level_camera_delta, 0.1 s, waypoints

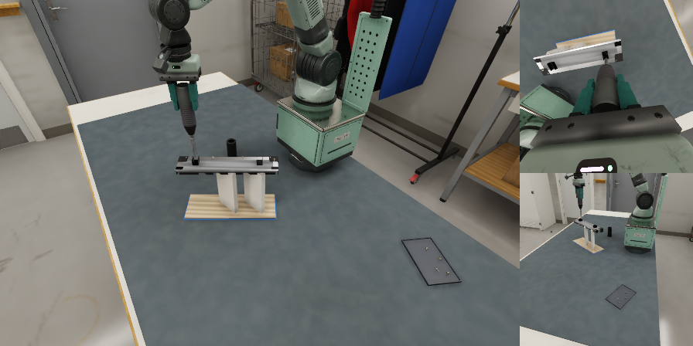R -195 346 692, 0 100 0, -100 0 0, 37. Camera 1482, 0 65 76, 100 0 0

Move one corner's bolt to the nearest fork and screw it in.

R501503499500499500463
